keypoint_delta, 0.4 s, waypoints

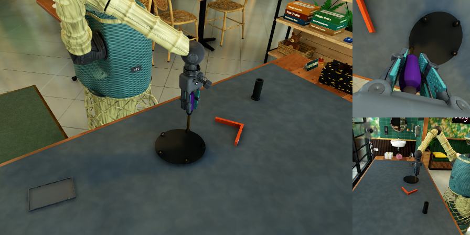R 74 678 959, 1 100 1, -76 2 -65, 28. Camera 830, 2 61 79, 100 -3 0

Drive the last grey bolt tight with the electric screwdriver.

R500505500478500483520499518
